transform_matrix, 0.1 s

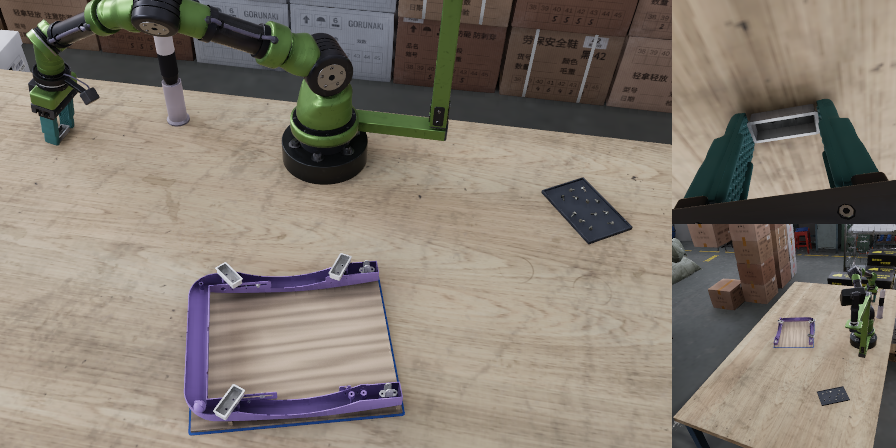R 38 -548 18, -1 -18 -98, 100 -7 0, 49. Camera 1114 230 961, -69 -13 -71, -18 98 0
matrix: 0.073 0.997 -0.013 0.038 0.981 -0.074 -0.177 -0.548 -0.178 0.000 -0.984 0.018; gripper: 0.049

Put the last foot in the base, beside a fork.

matrix: 0.073 0.997 -0.012 0.038 0.981 -0.074 -0.179 -0.547 -0.179 0.001 -0.984 0.023; gripper: 0.039
